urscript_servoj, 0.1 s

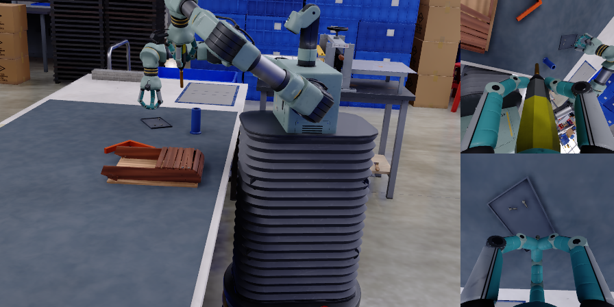R joints 104 50 -112 60 -108 102 -167, 577 -469 63, 0 0 -100, 80 -60 0, 0, tips 0 -7 132, 6 4 133, -6 3 132. L joints 123 21 -87 83 -76 96 -1, 457 -31 354, -4 -49 -87, 77 -56 29, 27, tips 0 21 145, 18 -12 145, -18 -11 146. Torso joints 206. Base. Camera 482 1782 652, -11 -94 -33, -99 10 5
servoj([1.8108, 0.8656, -1.9565, 1.0471, -1.8913, 1.7762, -2.9107]) # right
rq_move(255) # right
set_thumb([0.000, -0.007, 0.132]) # right
set_index([0.006, 0.004, 0.133]) # right
set_middle([-0.006, 0.003, 0.132]) # right
servoj([2.1492, 0.3635, -1.5241, 1.4459, -1.3323, 1.6746, -0.0119]) # left
rq_move(207) # left
set_thumb([0.000, 0.021, 0.145]) # left
set_index([0.018, -0.012, 0.145]) # left
set_middle([-0.018, -0.011, 0.146]) # left
set_torso([0.206])
set_base([0.000, 0.000, 0.0000])

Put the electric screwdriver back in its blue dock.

servoj([1.7493, 0.8753, -1.9370, 1.0587, -1.8838, 1.7106, -2.8740]) # right
set_thumb([0.000, -0.004, 0.130]) # right
set_index([0.003, 0.001, 0.129]) # right
set_middle([-0.002, 0.001, 0.129]) # right
servoj([2.1513, 0.3637, -1.5239, 1.4445, -1.3323, 1.6773, -0.0135]) # left
rq_move(234) # left
set_thumb([-0.001, -0.006, 0.129]) # left
set_index([-0.013, 0.009, 0.122]) # left
set_middle([0.015, 0.011, 0.119]) # left
